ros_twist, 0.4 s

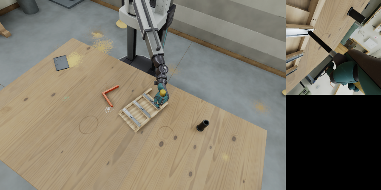R 669 508 143, 97 -18 -14, 15 96 -22, 0, tips 36 64 103, 19 31 73, 5 29 74, -8 26 68, -20 28 67. Base. Camera 1121 610 943, -50 -21 -84, -49 87 7

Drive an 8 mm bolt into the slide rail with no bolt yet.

twist: {linear: {x: 0.000, y: 0.000, z: 0.000}, angular: {x: 0.00, y: 0.00, z: 0.00}}
gripper: {position: 0.000}
thumb: {thumb_x: 0.000, thumb_y: 0.000, thumb_z: 0.000}
index: {index_x: 0.000, index_y: 0.000, index_z: 0.000}
middle: {middle_x: 0.000, middle_y: 0.000, middle_z: 0.000}
ring: {ring_x: 0.000, ring_y: 0.000, ring_z: 0.000}
little: {little_x: 0.000, little_y: 0.000, little_z: 0.000}
cmd_vel: {linear: {x: 0.000, y: 0.000}, angular: {z: 0.000}}
